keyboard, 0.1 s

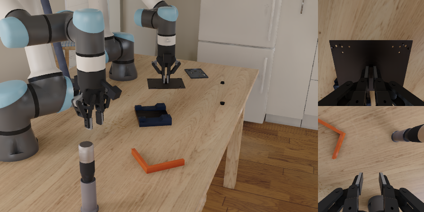R -170 459 968, 1 100 1, -60 1 -80, 34. L 43 543 1582, 1 100 1, 100 -1 8, 7. Camera 658, 1 39 92, 100 -2 0

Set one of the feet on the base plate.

R> a15 f7 s15 e1 L> a8 r3 s11 e7 x7
